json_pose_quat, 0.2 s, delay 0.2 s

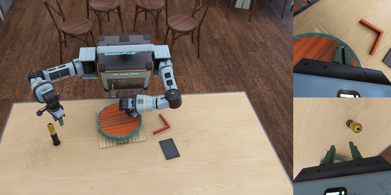R 455 -414 247, -1 0 -100, -71 -71 0, 44. L 296 65 94, -35 41 -84, 77 64 -2, 6. Base. Camera 1505 -17 1495, -70 8 -71, 9 100 3
{"right": {"position": [0.455, -0.414, 0.247], "rotation": [0.001, 0.924, -0.383, -0.003], "gripper": 0.044}, "left": {"position": [0.296, 0.065, 0.094], "rotation": [0.257, -0.412, -0.867, -0.112], "gripper": 0.006}, "base": [0.000, 0.000, 0.000]}

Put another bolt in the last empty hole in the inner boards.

{"right": {"position": [0.456, -0.414, 0.247]}, "left": {"position": [0.294, 0.068, 0.094], "rotation": [0.254, -0.412, -0.868, -0.112], "gripper": 0.000}}
